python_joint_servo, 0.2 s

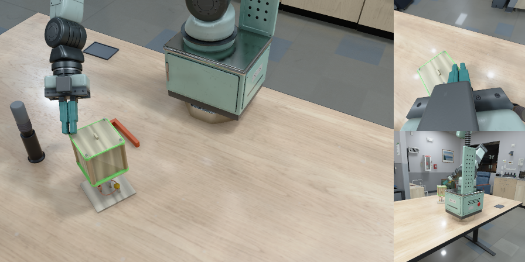R joints 75 53 56 122 56 7 -130, 480 -144 221, 63 43 -64, 56 -83 0, 6. Camera 950 440 893, -63 -34 -70, -48 88 1
arm.servo_j([1.313, 0.930, 0.973, 2.134, 0.985, 0.129, -2.262])
arm.gripper.move(0.006)

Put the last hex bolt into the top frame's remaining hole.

arm.servo_j([1.312, 0.925, 0.972, 2.134, 0.985, 0.133, -2.259])
arm.gripper.move(0.000)
